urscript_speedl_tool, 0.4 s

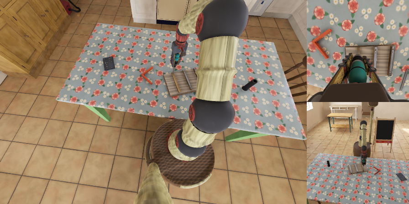R 168 705 639, 0 100 2, 97 0 23, 34. Base. Camera 1632, 0 91 40, 100 0 0

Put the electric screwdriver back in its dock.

speedl(in_tool([0.000, 0.000, 0.000, 0.00, 0.00, 0.00]), a=5)
rq_move(255)
set_base([0.000, 0.000, 0.000])
